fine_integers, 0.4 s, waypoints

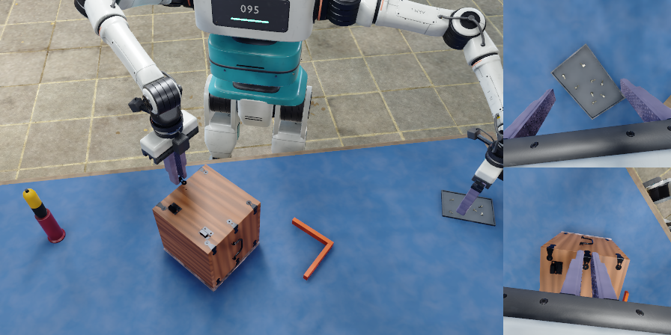R 542 -108 239, 0 0 -100, -86 50 0, 14. L 333 682 59, 0 -1 -100, -85 53 0, 120. Base. Camera 1166 181 1091, -62 -11 -78, -17 98 1
54205,-10762,23884,-15668,27210,-30,1424,33290,68242,5887,15136,-27487,71,12048,0,0,0

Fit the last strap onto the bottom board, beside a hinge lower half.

54288,-10710,21836,-15662,27208,-31,945,33284,68240,5888,15133,-27488,71,12048,-22,-3,3
